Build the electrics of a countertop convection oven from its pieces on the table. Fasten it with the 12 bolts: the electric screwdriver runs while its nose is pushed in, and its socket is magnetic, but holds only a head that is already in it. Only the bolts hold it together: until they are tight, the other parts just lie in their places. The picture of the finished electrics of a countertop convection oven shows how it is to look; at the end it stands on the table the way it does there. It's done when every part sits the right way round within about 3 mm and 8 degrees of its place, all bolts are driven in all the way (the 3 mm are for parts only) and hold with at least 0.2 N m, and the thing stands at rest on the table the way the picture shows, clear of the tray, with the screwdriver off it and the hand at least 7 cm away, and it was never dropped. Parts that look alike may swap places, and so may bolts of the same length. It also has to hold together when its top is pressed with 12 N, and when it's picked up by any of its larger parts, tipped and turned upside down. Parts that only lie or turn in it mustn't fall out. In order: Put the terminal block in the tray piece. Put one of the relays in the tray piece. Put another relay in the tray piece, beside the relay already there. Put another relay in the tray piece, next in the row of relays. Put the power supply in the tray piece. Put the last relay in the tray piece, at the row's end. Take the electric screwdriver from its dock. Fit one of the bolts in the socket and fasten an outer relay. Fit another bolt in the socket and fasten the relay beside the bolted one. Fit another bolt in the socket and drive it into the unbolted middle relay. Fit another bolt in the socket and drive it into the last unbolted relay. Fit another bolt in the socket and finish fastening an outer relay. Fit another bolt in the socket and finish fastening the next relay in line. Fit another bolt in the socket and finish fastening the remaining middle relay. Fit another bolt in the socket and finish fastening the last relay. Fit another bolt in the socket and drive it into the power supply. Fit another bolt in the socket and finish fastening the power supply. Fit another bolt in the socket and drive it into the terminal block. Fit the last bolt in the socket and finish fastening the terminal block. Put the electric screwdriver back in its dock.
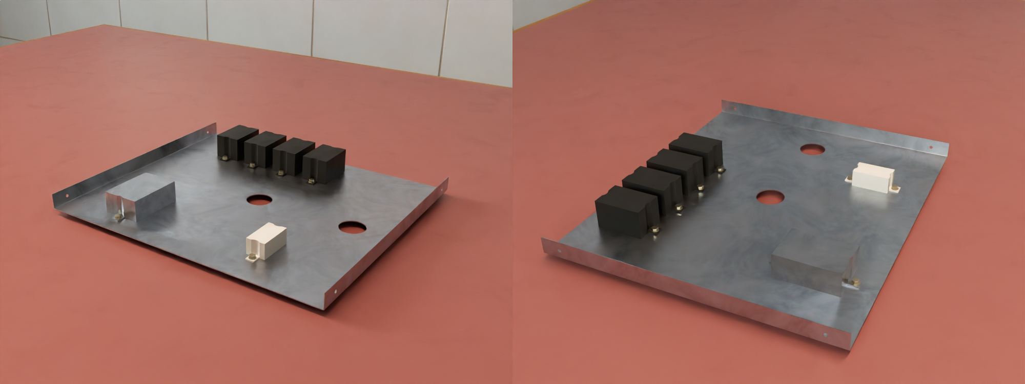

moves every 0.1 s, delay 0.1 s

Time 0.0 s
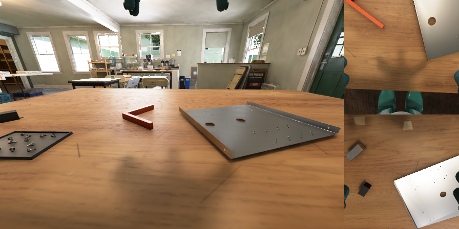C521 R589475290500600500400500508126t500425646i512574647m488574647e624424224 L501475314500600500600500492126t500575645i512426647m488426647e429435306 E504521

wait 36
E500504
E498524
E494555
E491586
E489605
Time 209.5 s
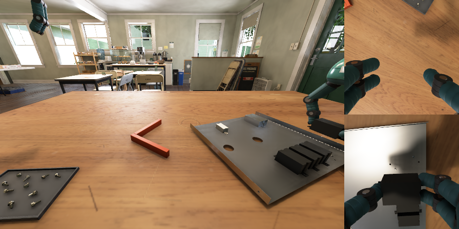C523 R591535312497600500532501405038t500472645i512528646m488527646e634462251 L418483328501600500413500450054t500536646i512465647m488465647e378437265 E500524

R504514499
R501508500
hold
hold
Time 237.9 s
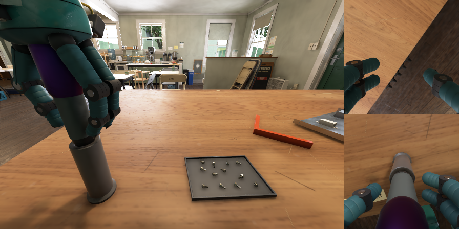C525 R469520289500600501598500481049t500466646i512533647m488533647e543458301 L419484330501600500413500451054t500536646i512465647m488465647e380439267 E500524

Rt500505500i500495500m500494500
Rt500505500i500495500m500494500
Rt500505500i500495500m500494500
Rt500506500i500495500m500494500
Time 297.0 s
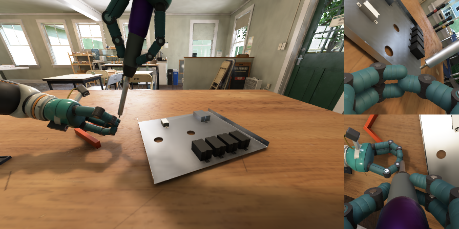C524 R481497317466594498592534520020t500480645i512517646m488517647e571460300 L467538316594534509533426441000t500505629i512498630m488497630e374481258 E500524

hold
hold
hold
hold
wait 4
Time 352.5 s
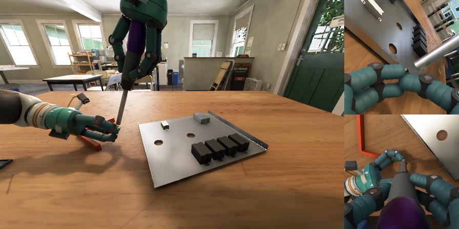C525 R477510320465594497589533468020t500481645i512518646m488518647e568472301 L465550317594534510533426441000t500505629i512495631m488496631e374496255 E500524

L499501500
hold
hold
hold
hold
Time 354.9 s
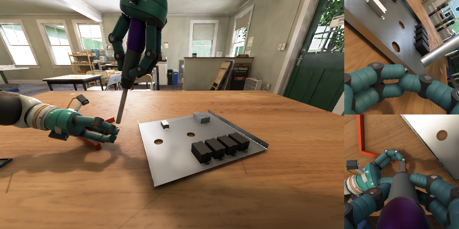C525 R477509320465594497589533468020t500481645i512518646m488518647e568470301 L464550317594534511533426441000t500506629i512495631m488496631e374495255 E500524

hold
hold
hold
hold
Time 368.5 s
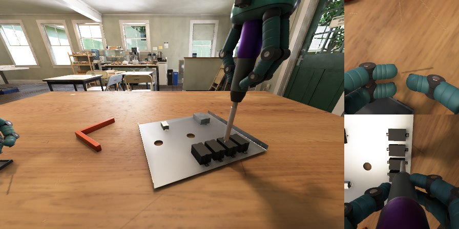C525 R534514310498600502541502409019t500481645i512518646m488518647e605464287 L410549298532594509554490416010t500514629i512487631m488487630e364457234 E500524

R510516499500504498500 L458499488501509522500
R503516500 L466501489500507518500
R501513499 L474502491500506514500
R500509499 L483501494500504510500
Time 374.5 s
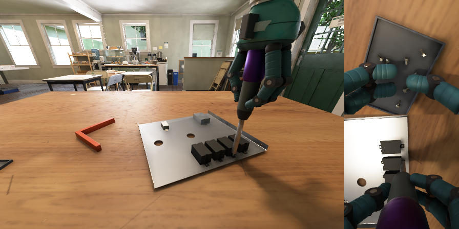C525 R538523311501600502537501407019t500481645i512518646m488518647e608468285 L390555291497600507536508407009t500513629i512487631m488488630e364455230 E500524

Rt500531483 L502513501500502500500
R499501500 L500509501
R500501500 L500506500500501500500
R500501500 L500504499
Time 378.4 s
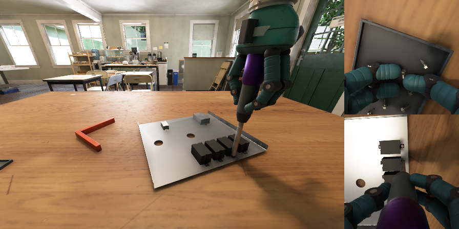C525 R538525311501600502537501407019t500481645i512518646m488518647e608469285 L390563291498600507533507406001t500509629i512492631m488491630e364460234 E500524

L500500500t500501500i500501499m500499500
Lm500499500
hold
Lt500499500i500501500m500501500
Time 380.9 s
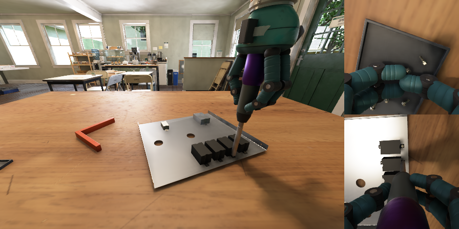C525 R538525311501600502537501407019t500481645i512518646m488518647e608469285 L390560291498600508533508406000t500506628i512496630m488496630e364458232 E500524

hold
hold
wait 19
L500500501
L503499501499499499500
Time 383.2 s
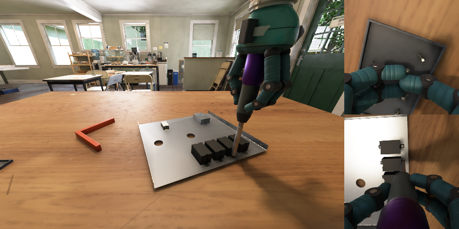C525 R538525311501600502537501407019t500481645i512518646m488518647e608469285 L390558291498600508533508406000t500506628i512496630m488496630e364457231 E500524

R501500499 L506498502498498498500
R501502500 L509497504498497496500
R500503500 L512496505497496494500
R500505499 L516495506496494493500
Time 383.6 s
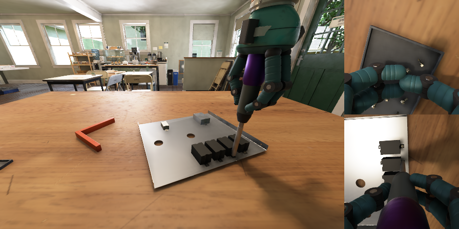C525 R538525311501600502537502407019t500481645i512518646m488518647e608469285 L392557292501600506536505407000t500506628i512496630m488496630e364458233 E500524

R501506499 L518495507495494492500
R501505499 L519495508495494491500
R500504498 L519496507496494491500
Rm500473488 L518495507496494492500
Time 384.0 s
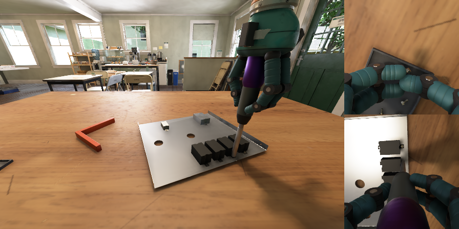C525 R538526311501600502537502407019t500481645i512518646m488518647e608469285 L400555295512599500544494410000t500506628i512496630m488496630e364460236 E500524

R499504499 L518494507496494492500
R498504500 L518494508496494491500
R498504501 L519495507497494491500
R499504502 L518496507497494492500
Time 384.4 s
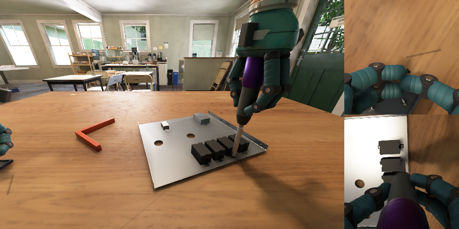C525 R538526311501600502537502407019t500481645i512518646m488518647e608469285 L408553298525597496551483415000t500506628i512496630m488496630e365463240 E500524

R501504502t500531484 L517496506497494491500
R502504502 L517496506497494491500
R502504501 L518496506497494491500
R502504500 L519496507498494491500
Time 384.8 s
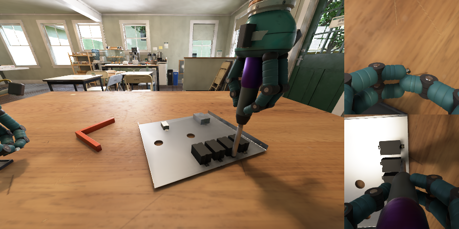C525 R538526311501600502537501407019t500481645i512518646m488518647e608470286 L416551300538592494555472421000t500506628i512496630m488496630e365465242 E500524

R502504499 L519496507498494490500
R502504498 L519497507498494490500
R501505498 L519498507498494491500
R500506499 L519498506498494491500e502503505
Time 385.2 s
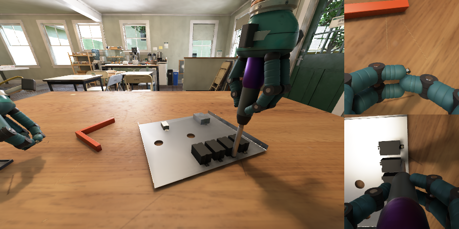C525 R538526311500600502537502407019t500481645i512518646m488518647e609470285 L425549304551586496557462427000t500506628i512496630m488496630e366468245 E500524

R499507500 L519498506499494491500
R500508501 L519498505499494491500
R500509500 L520500504499493490500
R500509500 L520498506500493490500
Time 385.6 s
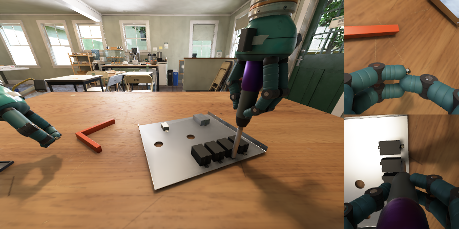C524 R539523310501600502535502407019t500481645i512518646m488518646e608465283 L434544306563578498557453433000t500506628i512496630m488496629e366466248 E500524

R500509500 L520499507500494490500
R500510500t500531483m500474488 L519500507499495490500
L519500507499495490500
L518499508500496490500
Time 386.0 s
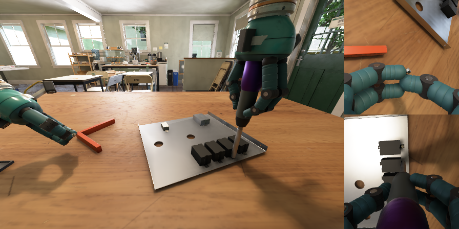C524 R538523310501600502535502407019t500481645i512518646m488518646e608465283 L443543309573568504555443439000t500506628i512496630m488496630e367471249 E500524

L517499508501497491500
R500509500 L518499507501497491500
L519501506500498490500
L519501506500499490500
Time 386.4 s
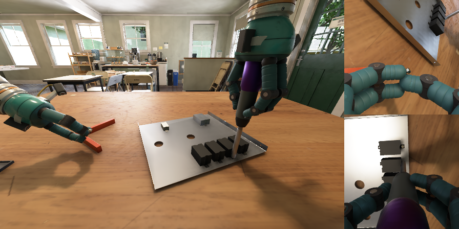C524 R538523310501600502535502406019t500482645i512518646m488518646e608465283 L451543312582557508550436441000t500506628i512496630m488496630e368477250 E500524

L520502506500500491500
L520501506501500490500e506518508
L519501507501500490500
L517500507500500492500
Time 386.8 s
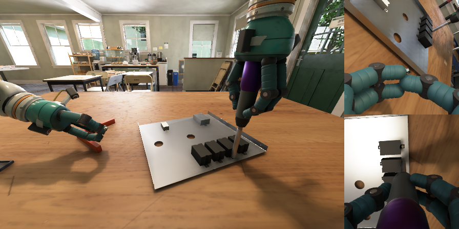C525 R538528311501600502537501407019t500482645i512518646m488518646e608471286 L459548314589544510541430442000t500506628i512496630m488496630e370491252 E500524

L514499507500500494500
L509502505500499496500
L505502503500499497500
hold
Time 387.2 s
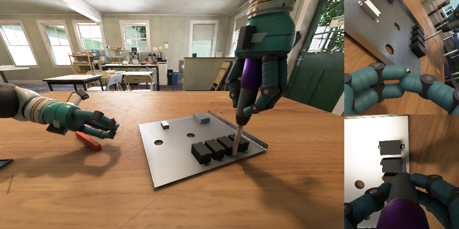C525 R538527311501600502537502407019t500482645i512518646m488518646e608470286 L465547317593535510534426442000t500506628i512496630m488496630e373496254 E500524

hold
hold
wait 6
L500500501500501500500
hold
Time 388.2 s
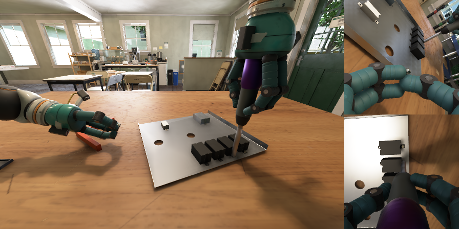C525 R538527311501600502537502407019t500482645i512518646m488518646e608470286 L466547317594534511533426442000t500506628i512496630m488496630e373497254 E500524

hold
hold
hold
hold
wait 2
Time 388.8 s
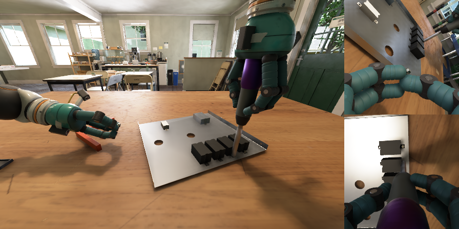C525 R538527311501600502537502407019t500482645i512518646m488518646e608470286 L465547317594534510533426441000t500506628i512496630m488496630e374497254 E500524

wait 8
R501507500
R501505500
R501501500
R500497500
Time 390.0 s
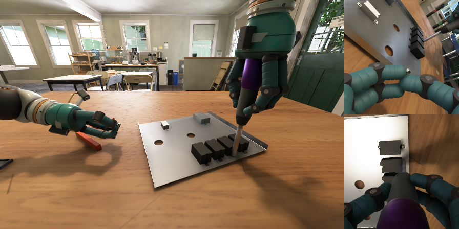C525 R538527311501600502537501407019t500481645i512518646m488518646e608470286 L466547317594534510533426441000t500506628i512496630m488496630e373497254 E500524

R500493500
R501488499
R499477499500499501500
R495472499500496501500
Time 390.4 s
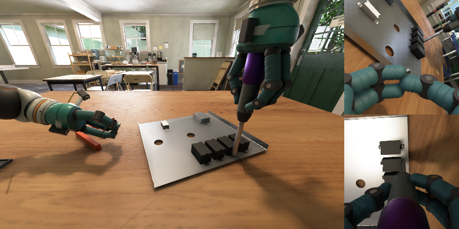C525 R538524311501600502537501407020t500481645i512518646m488518646e608468285 L465546317594534510533426441000t500506628i512496630m488496630e373497254 E500524

R485473502501489503500
R473477505501481505500
R461481506501474506500
R453485507502470508500e471499517
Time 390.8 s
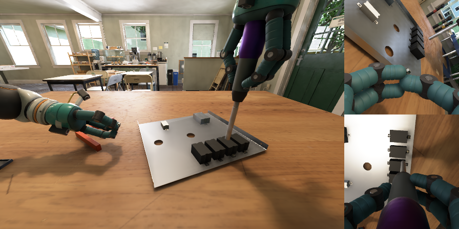C525 R532512312496600503551504414020t500481645i512518646m488518646e604464288 L465546317594534510533426441000t500506628i512496630m488496630e373497254 E500524

R451486509503468509500 Li500501500
R454486510503468509500
R455486508504468508500
R454484507507468509500
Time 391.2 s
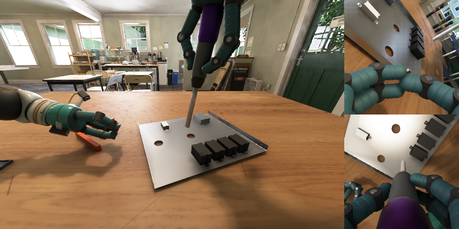C525 R511507315483599500583515447019t500481645i512518646m488518646e591465295 L466547317594534510533426441000t500506628i512497630m488496630e374497254 E500524

R454484506508469510500 Lt500498499i500502499
R454485506508470509500 Lt500497499m500502499
R459490506507474508500 Lt500497498
R466498505505479507500 Lt500496498i500503499m500503499
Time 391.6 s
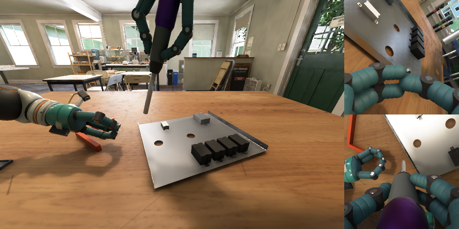C525 R490500318470595499595530492019t500481645i512518646m488518646e577466299 L466547317594534510533426441000t500506628i512497630m488496629e374497254 E500524

R478508503503487504500
R488514501502494502500
R494514500
R498509499
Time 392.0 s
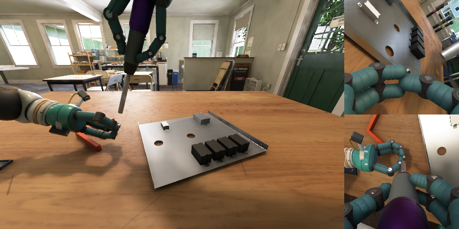C525 R479502319464593497592536514019t500481645i512518646m488518646e569469300 L466547317594534510533426441000t500506629i512497630m488497630e374497254 E500524

R499504499
hold
hold
hold
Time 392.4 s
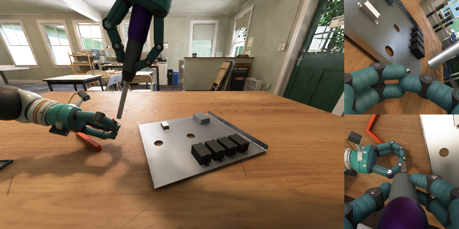C525 R479505319464593497592536514019t500481645i512518646m488518646e569471300 L465547317594534510533426441000t500506629i512497630m488497630e374497254 E500524

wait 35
R500501501
R500503502
R500504503
R499504503
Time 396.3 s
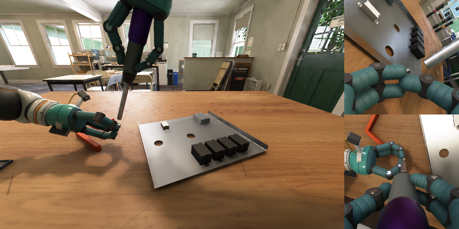C525 R478506319464593497592536514019t500481645i512518646m488518646e569471300 L466547317594534510533426441000t500506629i512497630m488497630e374497254 E500524

R499505502
R498506500
R498505499
R499503499i500476489
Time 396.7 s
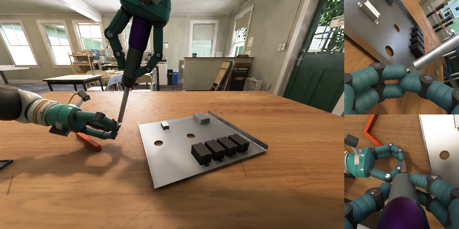C525 R478509320464593497592536514019t500481645i512518646m488518646e569472300 L466547317594534510533426441000t500506629i512497630m488497630e374497254 E500524

R499502500
hold
R499501500501497500500
R500501500503493500500
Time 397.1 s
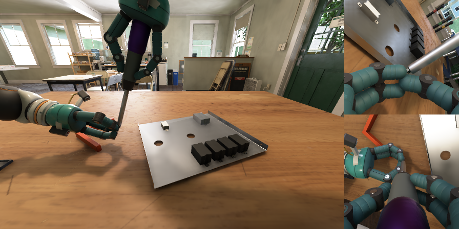C525 R477510320464593497592536515019t500481645i512518646m488518646e568473301 L466547317594534510533426441000t500506629i512497630m488497630e374497254 E500524

R500501500507482501500
R500500500511470501500 Li500503498
R500499500514463501500
R500499500514463501500
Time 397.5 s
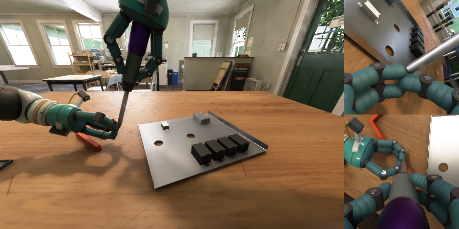C525 R477511320464593496581533548019t500481645i512518646m488518646e568474300 L465547317594534510533426441000t500505629i512497630m488497630e374497254 E500524

R501500500505487501500 Lt500498499i500502499m500501499
R500500500493518500500
R500499501486538499500
R499499501484545498500
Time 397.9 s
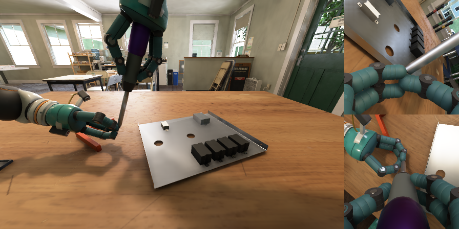C525 R477511320463593496580533550019t500482645i512518646m488519646e568474300 L466547317594534510533426441000t500506629i512497630m488497630e374497254 E500524

R500499500483547498500
R500499499483547498500
R500499500483546498500
R499499500484543498500
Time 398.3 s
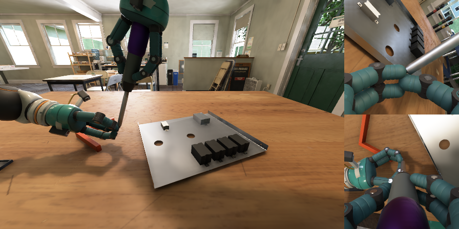C525 R477511320465593498592534479019t500481645i512518646m488518646e568473301 L466547317594534510533426441000t500506629i512497630m488497630e374497254 E500524

R499499500493519499500
R500500499503492501500 L500499500t500497498m500502499
R500500499506485501500 Li500503498
Lm500503499
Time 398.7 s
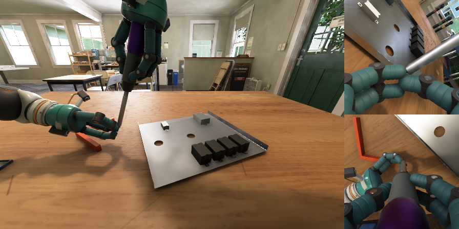C525 R477511320465594498587532461019t500482645i512518646m488518646e568473301 L465547317594534510533426441000t500505629i512496630m488497630e374497254 E500524

Lt500496498
hold
Lt500497498
Lt500498499i500503499m500502499
Lt500499499i500502499m500501499
hold
L500501500i500501500
L500502500t500500499m500501500
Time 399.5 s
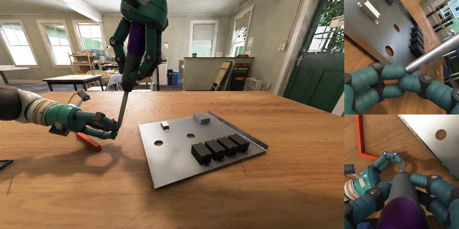C525 R477511320465594498588532465019t500482645i512518646m488518646e568473301 L465547317594534510533426441000t500505629i512496630m488497630e374497254 E500524

L500505500
L499507500t500499500
L497509499t500499500i500501500
L497508499
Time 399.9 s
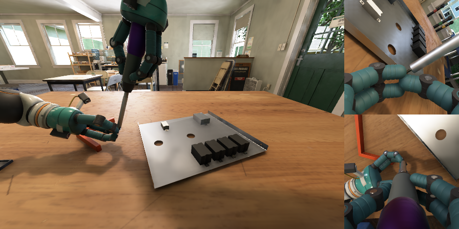C525 R477511320465594498588532465019t500481645i512518646m488518646e568473301 L465549317594534510533426441000t500506629i512497630m488497630e374499254 E500524

L498505500t500501500i500499500m500500499
Lt500501500i500499500m500500499
L500501500t500500499m500500499
Lt500499500m500501500
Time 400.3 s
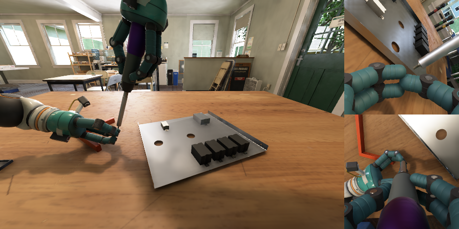C525 R477511320465594498588532465019t500481645i512518646m488518646e568473301 L464551317594534510533426441000t500506629i512496630m488496630e374500253 E500524

hold
hold
hold
Lm500501500
Lm500501500
Lm500500499
Lm500500499
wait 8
